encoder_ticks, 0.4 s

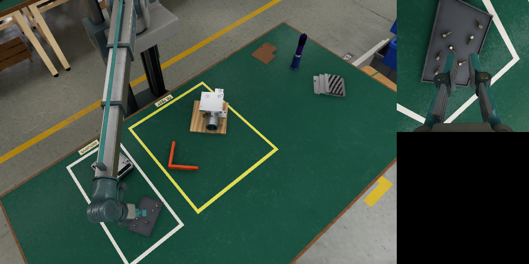R joints 36 85 258 257 19 -99 -2, 830 -486 68, 0 40 -92, 56 76 33, 15. Torso joints 635. Base. Camera 1283 -489 1185, -45 31 -84, 62 78 -5
2463,3013,258,257,2262,921,2028,15,635,0,0,2048

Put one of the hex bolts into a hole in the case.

2487,3001,261,260,2373,913,2219,15,635,0,0,2048
